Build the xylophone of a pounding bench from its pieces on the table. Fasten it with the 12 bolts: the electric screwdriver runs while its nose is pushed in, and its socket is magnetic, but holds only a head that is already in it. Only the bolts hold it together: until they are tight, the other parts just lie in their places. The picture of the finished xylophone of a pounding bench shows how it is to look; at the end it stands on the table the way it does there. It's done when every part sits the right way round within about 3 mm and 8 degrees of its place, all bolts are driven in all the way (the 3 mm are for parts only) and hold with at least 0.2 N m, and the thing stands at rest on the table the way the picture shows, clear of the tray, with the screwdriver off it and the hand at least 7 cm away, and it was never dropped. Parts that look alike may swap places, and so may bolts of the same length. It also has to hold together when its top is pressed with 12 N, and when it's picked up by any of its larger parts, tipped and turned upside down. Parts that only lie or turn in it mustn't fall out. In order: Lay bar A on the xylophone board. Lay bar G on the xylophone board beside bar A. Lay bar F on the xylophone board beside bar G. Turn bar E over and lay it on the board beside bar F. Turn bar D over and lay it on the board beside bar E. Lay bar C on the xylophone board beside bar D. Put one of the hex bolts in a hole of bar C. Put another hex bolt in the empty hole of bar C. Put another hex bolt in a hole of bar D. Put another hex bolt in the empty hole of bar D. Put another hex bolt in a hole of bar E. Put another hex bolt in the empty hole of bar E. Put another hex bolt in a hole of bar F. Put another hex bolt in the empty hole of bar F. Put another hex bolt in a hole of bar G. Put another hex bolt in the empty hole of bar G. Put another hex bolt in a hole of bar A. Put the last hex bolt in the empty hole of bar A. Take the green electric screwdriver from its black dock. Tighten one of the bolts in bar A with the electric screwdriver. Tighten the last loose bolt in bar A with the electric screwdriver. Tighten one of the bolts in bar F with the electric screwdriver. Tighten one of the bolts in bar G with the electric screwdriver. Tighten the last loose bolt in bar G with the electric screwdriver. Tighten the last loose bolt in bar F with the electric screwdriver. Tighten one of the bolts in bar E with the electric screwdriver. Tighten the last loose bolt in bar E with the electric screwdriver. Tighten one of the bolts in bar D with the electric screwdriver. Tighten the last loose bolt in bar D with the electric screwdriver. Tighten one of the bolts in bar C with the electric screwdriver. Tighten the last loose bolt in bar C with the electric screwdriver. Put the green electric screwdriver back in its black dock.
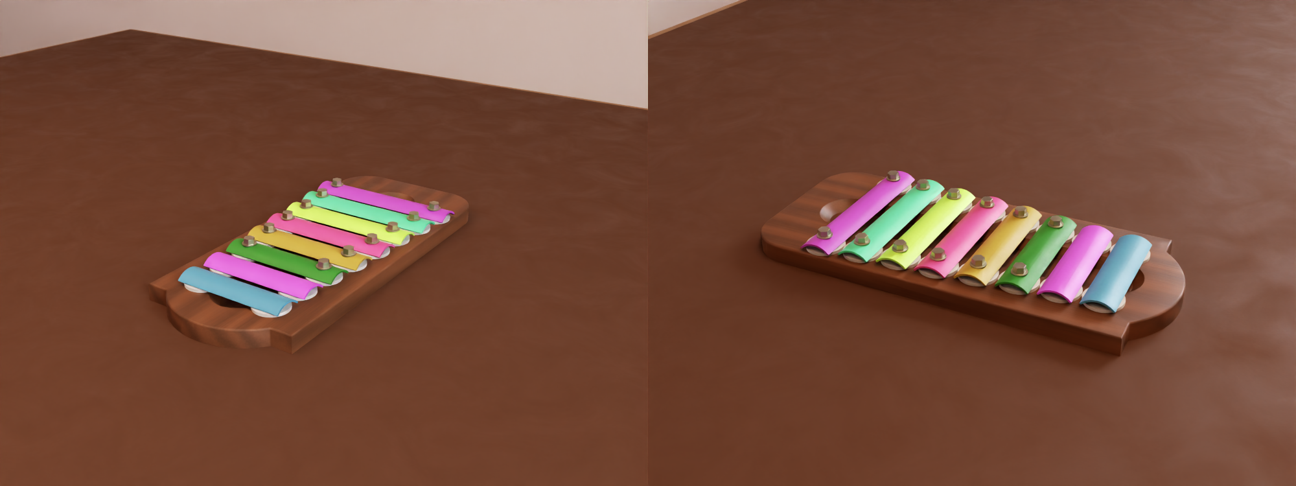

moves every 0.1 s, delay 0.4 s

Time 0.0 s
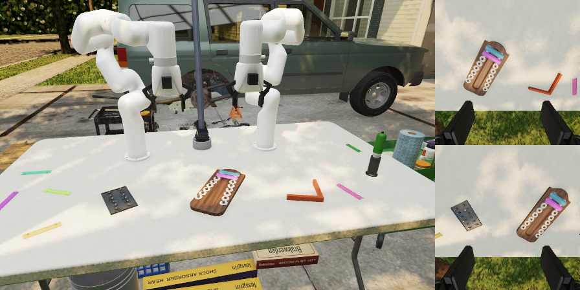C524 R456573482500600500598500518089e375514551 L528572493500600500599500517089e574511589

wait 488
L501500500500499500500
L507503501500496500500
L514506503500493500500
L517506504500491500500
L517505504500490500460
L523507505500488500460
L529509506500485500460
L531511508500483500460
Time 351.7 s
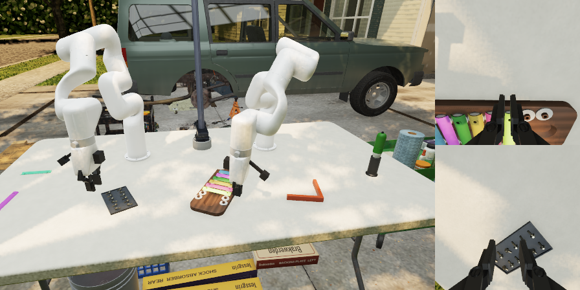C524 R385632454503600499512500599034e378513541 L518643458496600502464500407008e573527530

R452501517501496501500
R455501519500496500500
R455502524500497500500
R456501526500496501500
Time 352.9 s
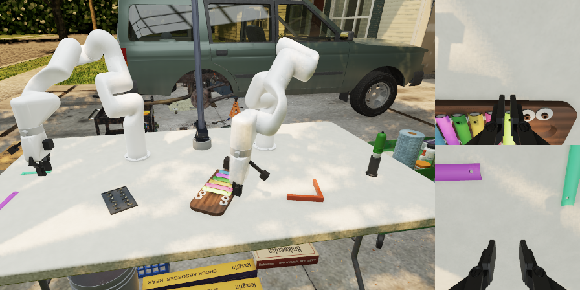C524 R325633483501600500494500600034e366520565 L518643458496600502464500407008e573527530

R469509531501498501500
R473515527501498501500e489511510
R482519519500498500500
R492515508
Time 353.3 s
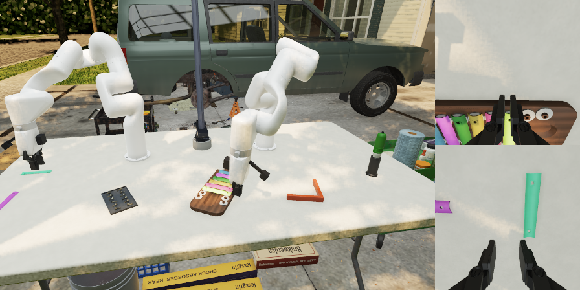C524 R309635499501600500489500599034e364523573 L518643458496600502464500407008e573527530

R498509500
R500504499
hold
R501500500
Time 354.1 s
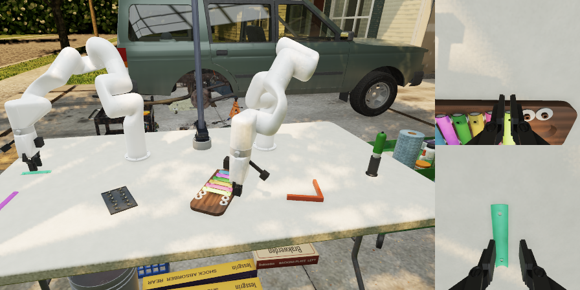C524 R299643509500600500485500599034e359529577 L518643458496600502464500407008e573527530

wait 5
R500503499
R501508499
R501510499
R501509500
R501506499
R500505500
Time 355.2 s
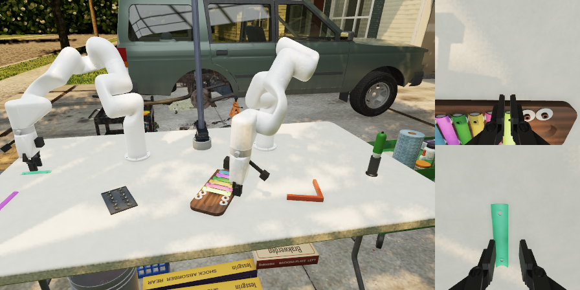C524 R299644509500600500485500599034e359529577 L518643458496600502464500407008e573527530

hold
hold
R500501501500500500466
hold
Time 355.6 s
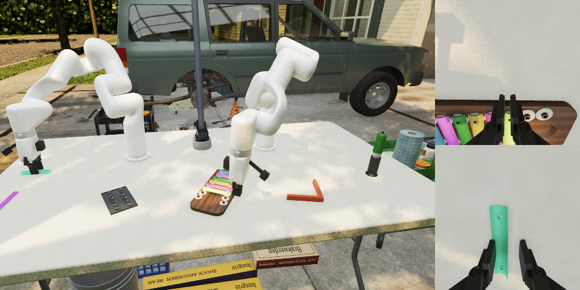C524 R299647509500600500485500599034e357530576 L518643458496600502464500407008e573527530

hold
hold
hold
hold
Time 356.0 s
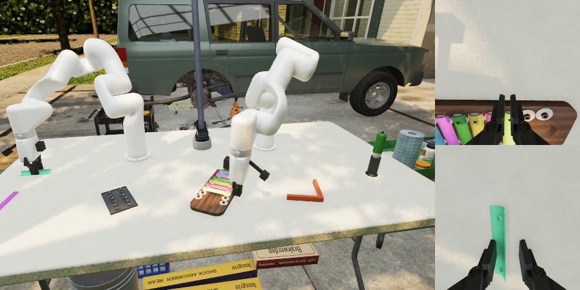C524 R299648508500600500485500599034e357531576 L518643458496600502464500407008e573527530

hold
hold
hold
hold
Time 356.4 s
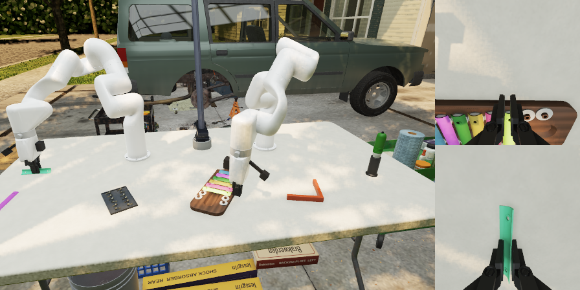C524 R299647508500600500485500599008e357530576 L518643458496600502464500407008e573527530

hold
hold
hold
hold
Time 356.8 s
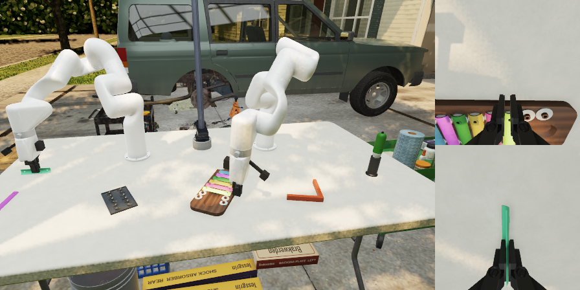C524 R299647507500600499485501599003e357530576 L518643458496600502464500407008e573527530

hold
hold
hold
hold
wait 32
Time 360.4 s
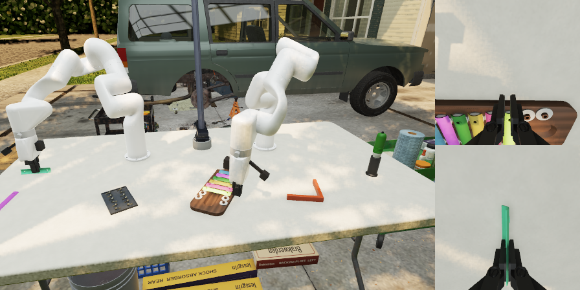C524 R299647508500600499485501599002e357530577 L518643458496600502464500407008e573527530

hold
hold
hold
hold
hold
hold
hold
hold
hold
hold
hold
R501505503501500500500
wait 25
R501504502 L500499500
R501499502 L500496500
R501491501 L500493500
R503478499501500500500e513491500 L500489502
R509470496503500500500 L500485507500498500500
R522472492506500501500 L500483514500495500500
R534477487509500501500e523480483 L500485522501493500500
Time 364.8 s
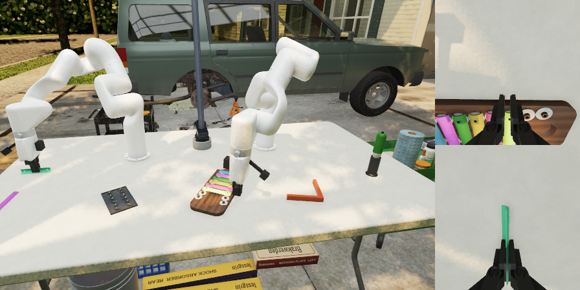C524 R299647508500600500485500599002e357530576 L518642458496600502464500407008e573527530

R542487484511500501500 L500487528501491500500
R545493483512500502500 L500489532500490500500
R547496481512499502500 L501492534500490500500
R550497481512499501500 L502494535500489500500
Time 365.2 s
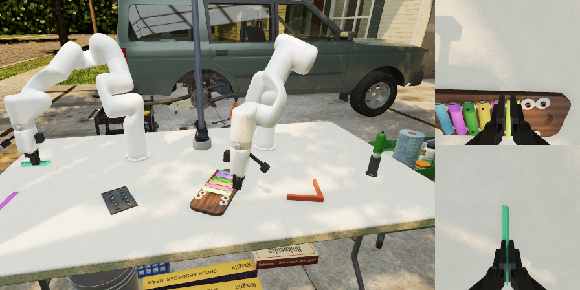C524 R304636507499600504485495599002e365523574 L518636461496600501467500406008e573522536

R550499487512500501500 L502495534501489500500
R549499490511500502500 L503496534501489500500
R552498490511500502500 L503495534500488500500
R551496490510500501500 L501495533500489500500e461506554
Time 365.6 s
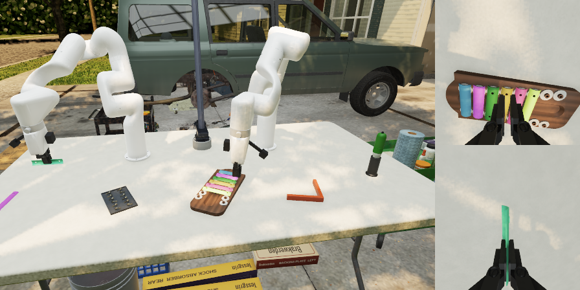C524 R323631499496598521485478596002e373516563 L518631475496600501481500402008e567514551

R551496490510500501500 L501495531500489500500
R550497491510500501500 L500496528501490501500
R548498493509500501500 L500497521501493501500
R548498495508500501500 L500498516501495500500
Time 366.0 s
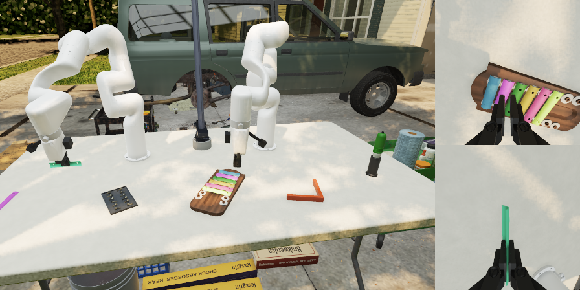C524 R345631493493592538486462591002e378513553 L520629490496600500499500400008e549511574

R550499496507500501500 L500498512501496500500
R552501497507500500500 L500498509
R552501497507500500500e548505481 L500499505500499500500
R554501496506500500500 L500500502
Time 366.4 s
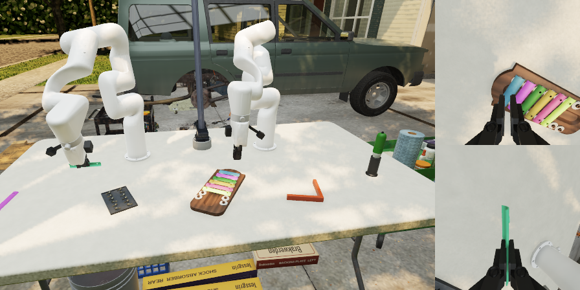C524 R367630489491586551487448584002e388511541 L520627502495600499513500401008e541515593

R554501498506501500500
R554501499506501500500e533510491
R552501501505501500500
R552502503504500500500
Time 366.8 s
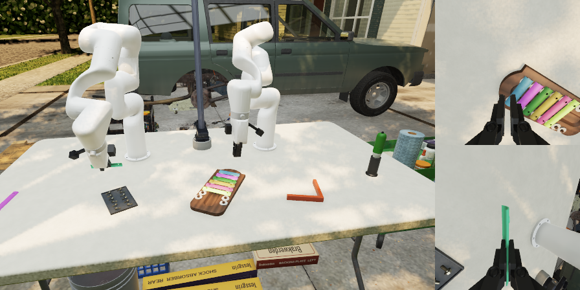C524 R390630488489579560487439578002e407512532 L520627506496600499517500401008e541516599

R551503505504500500500e523509497
R550503506504500500500
R551503507503500499500
R552504508503500499500e519510499
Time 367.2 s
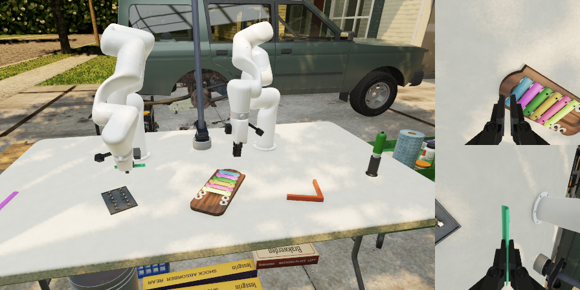C524 R414630488488573567488432572002e422516528 L520626506496600499517500401008e541516599

R551506509
R548510510502501500500
R537518507e520515495
R525524504501500499500
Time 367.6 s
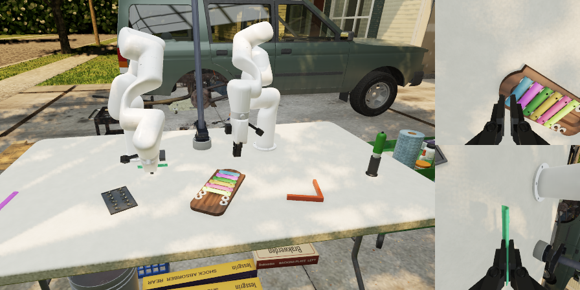C524 R436632491487569571488428568002e432520527 L520626506496600499517500401008e541516599

R513522500
R505516499
R501508498
R500502499
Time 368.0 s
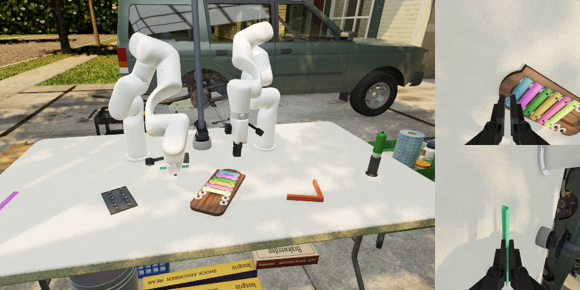C524 R456637495486567573489426566002e441526526 L520626506496600499517500401008e541516599

hold
hold
hold
hold
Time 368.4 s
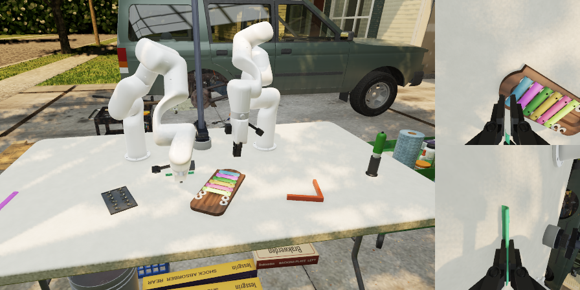C524 R460644495487567573488425566002e446530524 L520626506496600499517500401008e541516599

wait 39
R499500501498500500500
R499501501496501499500
R500501502495501499500
R499502502496500500500
R500502501
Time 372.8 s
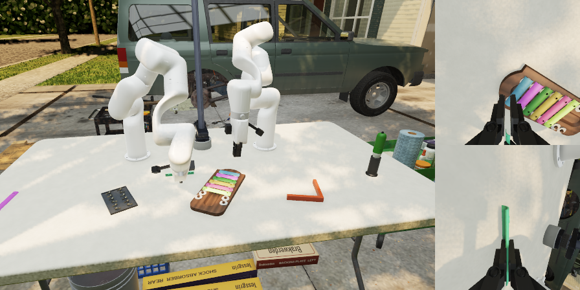C524 R460644495487567573488426566002e446530525 L520626506496600499517500401008e541516599

hold
hold
hold
hold
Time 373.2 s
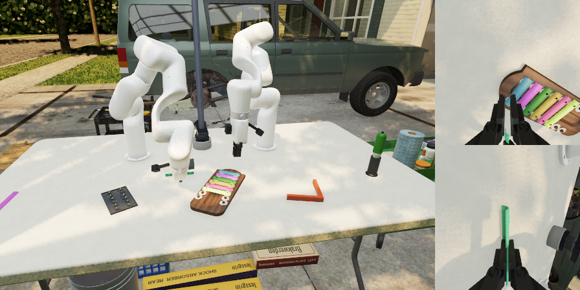C524 R460645496488571569488430570002e444527527 L520626506496600499517500401008e541516599

hold
R500501500
hold
R500500500500500500514
hold
R500499499500500500503
R500500497
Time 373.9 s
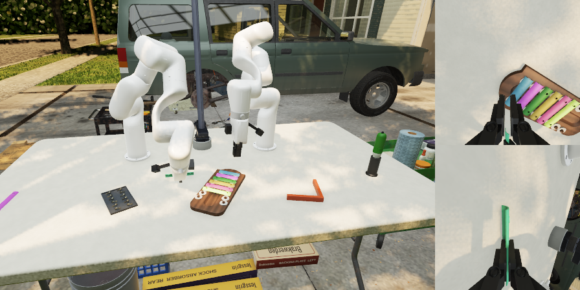C524 R459645496488572569488430571002e444528527 L520626506496600499517500401008e541516599

R501500495
R501500495
R501500494
R501500493e499501495
